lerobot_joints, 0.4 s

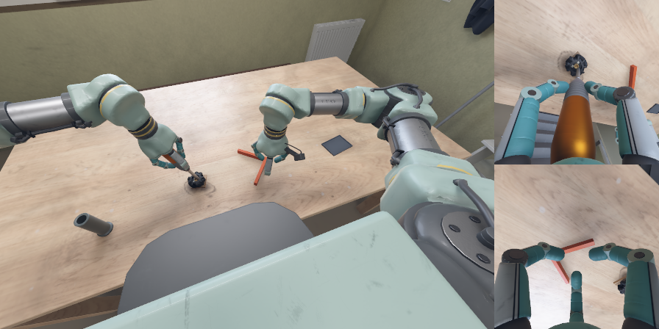R joints 76 49 -82 126 -137 113 129, 396 -207 868, 0 1 -100, 0 100 1, 40, tips 0 -28 133, 25 14 133, -24 14 133. L joints 95 31 -99 109 -110 84 24, 464 70 915, 2 -20 -98, 87 -47 11, 29, tips 0 22 146, 19 -11 145, -21 -11 145. Torso joints 332. Base. Camera 94 -25 1356, 54 -19 -82, -33 -94 0
{"right_j1.pos": 75.8, "right_j2.pos": 48.6, "right_j3.pos": -82.0, "right_j4.pos": 126.2, "right_j5.pos": -137.0, "right_j6.pos": 113.5, "right_j7.pos": 129.2, "right_grip.pos": 28, "right_thumb_x.pos": 0.0, "right_thumb_y.pos": -28.1, "right_thumb_z.pos": 132.7, "right_index_x.pos": 24.5, "right_index_y.pos": 14.1, "right_index_z.pos": 132.7, "right_middle_x.pos": -24.2, "right_middle_y.pos": 13.8, "right_middle_z.pos": 132.5, "left_j1.pos": 95.4, "left_j2.pos": 31.3, "left_j3.pos": -99.1, "left_j4.pos": 109.3, "left_j5.pos": -110.4, "left_j6.pos": 83.9, "left_j7.pos": 23.9, "left_grip.pos": 20, "left_thumb_x.pos": 0.0, "left_thumb_y.pos": 22.1, "left_thumb_z.pos": 145.8, "left_index_x.pos": 18.9, "left_index_y.pos": -10.7, "left_index_z.pos": 144.9, "left_middle_x.pos": -21.4, "left_middle_y.pos": -10.8, "left_middle_z.pos": 145.4, "t1.pos": 332.2, "forward.pos": 0.0, "left.pos": 0.0, "turn_left.pos": 0.0}

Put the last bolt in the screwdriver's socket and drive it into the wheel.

{"right_j1.pos": 75.8, "right_j2.pos": 48.7, "right_j3.pos": -82.0, "right_j4.pos": 126.1, "right_j5.pos": -137.0, "right_j6.pos": 113.5, "right_j7.pos": 129.2, "right_grip.pos": 28, "right_thumb_x.pos": 0.0, "right_thumb_y.pos": -28.2, "right_thumb_z.pos": 133.1, "right_index_x.pos": 24.6, "right_index_y.pos": 14.1, "right_index_z.pos": 132.7, "right_middle_x.pos": -24.1, "right_middle_y.pos": 13.9, "right_middle_z.pos": 132.6, "left_j1.pos": 89.2, "left_j2.pos": 41.2, "left_j3.pos": -94.7, "left_j4.pos": 111.4, "left_j5.pos": -106.4, "left_j6.pos": 75.7, "left_j7.pos": 18.2, "left_grip.pos": 10, "left_thumb_x.pos": 0.0, "left_thumb_y.pos": -2.9, "left_thumb_z.pos": 132.1, "left_index_x.pos": -8.2, "left_index_y.pos": 5.3, "left_index_z.pos": 126.2, "left_middle_x.pos": 8.8, "left_middle_y.pos": 4.3, "left_middle_z.pos": 126.4, "t1.pos": 332.1, "forward.pos": 0.0, "left.pos": 0.0, "turn_left.pos": 0.0}
